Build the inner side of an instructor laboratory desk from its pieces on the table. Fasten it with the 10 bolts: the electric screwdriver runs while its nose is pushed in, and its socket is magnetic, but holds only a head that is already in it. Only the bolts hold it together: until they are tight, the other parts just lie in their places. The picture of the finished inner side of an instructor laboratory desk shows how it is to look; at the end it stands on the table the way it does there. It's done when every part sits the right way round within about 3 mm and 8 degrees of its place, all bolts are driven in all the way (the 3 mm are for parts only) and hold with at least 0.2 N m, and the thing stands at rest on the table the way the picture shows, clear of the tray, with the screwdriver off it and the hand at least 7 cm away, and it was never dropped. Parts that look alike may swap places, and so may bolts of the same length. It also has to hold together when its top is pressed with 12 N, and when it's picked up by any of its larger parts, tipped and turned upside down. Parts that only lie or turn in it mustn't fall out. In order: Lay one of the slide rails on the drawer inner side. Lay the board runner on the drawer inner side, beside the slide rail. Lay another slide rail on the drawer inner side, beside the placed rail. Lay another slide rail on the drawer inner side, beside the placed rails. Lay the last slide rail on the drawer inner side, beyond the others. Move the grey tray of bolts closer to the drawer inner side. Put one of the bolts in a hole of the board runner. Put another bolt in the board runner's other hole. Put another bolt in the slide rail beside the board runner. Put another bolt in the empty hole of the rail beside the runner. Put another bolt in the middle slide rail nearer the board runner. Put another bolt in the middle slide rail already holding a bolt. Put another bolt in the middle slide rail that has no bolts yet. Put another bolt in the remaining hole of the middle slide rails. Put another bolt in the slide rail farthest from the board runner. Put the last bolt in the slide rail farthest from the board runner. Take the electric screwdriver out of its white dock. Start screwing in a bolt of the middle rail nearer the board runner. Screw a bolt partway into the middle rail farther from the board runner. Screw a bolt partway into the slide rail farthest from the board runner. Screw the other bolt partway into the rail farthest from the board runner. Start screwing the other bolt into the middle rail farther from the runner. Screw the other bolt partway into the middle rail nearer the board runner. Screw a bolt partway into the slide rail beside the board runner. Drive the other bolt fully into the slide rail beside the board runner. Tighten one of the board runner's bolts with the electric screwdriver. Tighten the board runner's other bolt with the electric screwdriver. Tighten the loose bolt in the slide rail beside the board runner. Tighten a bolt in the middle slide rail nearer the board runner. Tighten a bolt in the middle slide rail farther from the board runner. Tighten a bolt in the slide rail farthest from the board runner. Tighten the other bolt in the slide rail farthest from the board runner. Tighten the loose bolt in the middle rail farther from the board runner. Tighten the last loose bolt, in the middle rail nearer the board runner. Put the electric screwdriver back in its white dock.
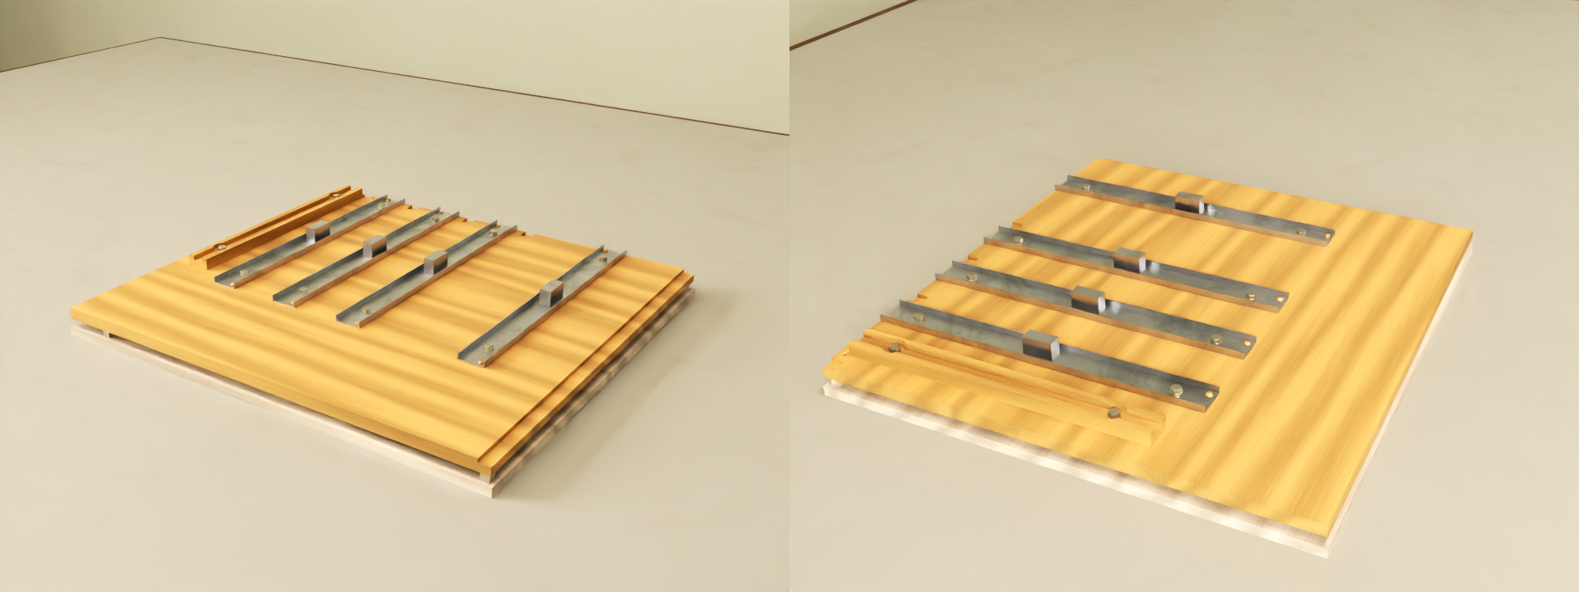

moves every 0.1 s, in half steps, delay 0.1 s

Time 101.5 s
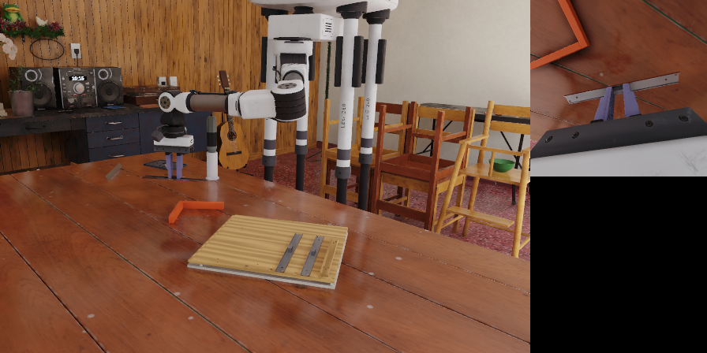C516 R435594574500600500400500509017e523531546

R565498413500464500500
R563498414500464500500e576494507
R564498416500464500500
R564496416500466500500
R564496416499466498500e559492514
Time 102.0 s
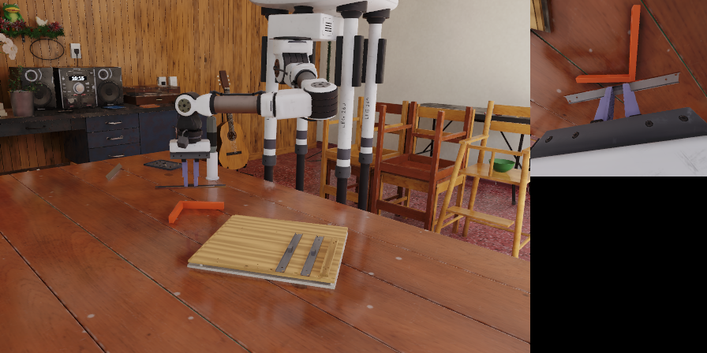C516 R451593551500600500403500476017e544530548

R562496416499466498500
R564498416500464500500
R563498414500464500500e544496513
R563498414500464500500
R561496414500466500500
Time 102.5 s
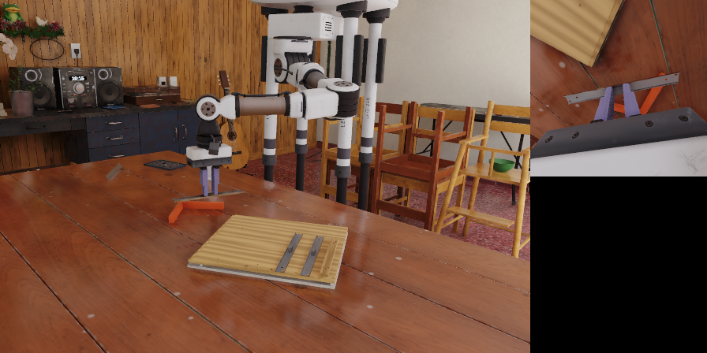C516 R468593528500600500415500447017e556529552

R562496416500466500500e525492510
R562498416497464499500
R562498416497464499500
R564498416500464500500e510494503
R564496416500466500500
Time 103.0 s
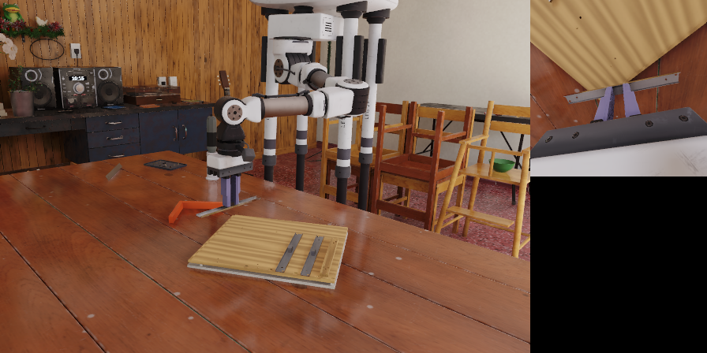C516 R482592508500600500434500425017e560528553

R564496416499466498500
R562498416497466499500
R560500417498466501500e485492493
R555506425500470500500
R545514440499476498500
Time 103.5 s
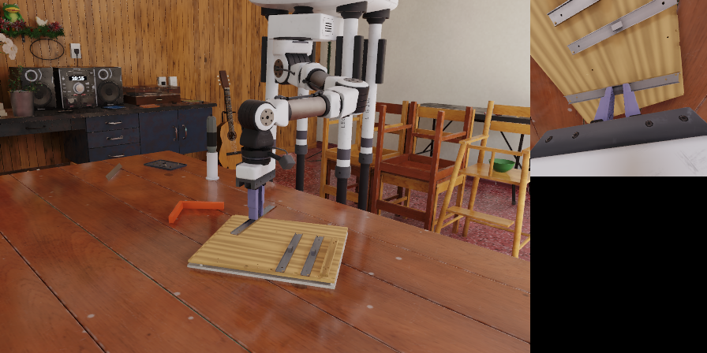C516 R500591484500600501463500407017e557526552

R528526461497484499500
R513530478498492501500
R503522492
hold
hold
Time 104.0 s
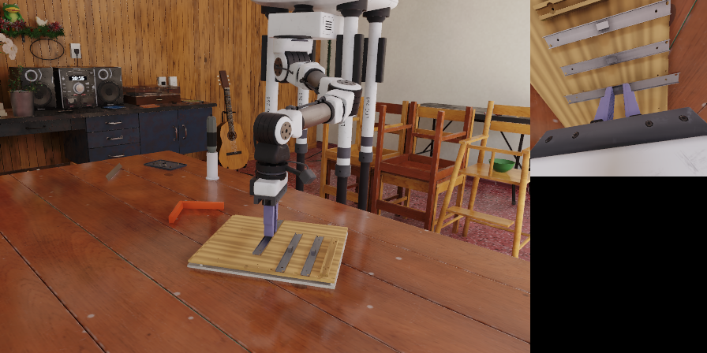C516 R505597476500600500473500404017e554529551

hold
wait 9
R498506501500498500500
R494520502
R494528502
R495528504
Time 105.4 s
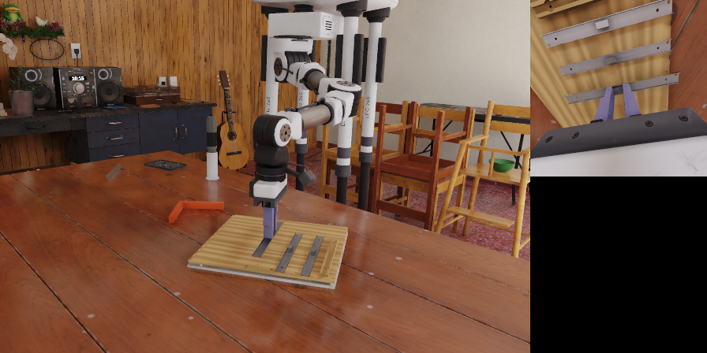C516 R504599476500600500474500404017e553531551

R497520503
R498512501e499500498
R500508500
R500506500
R502504499500498500500
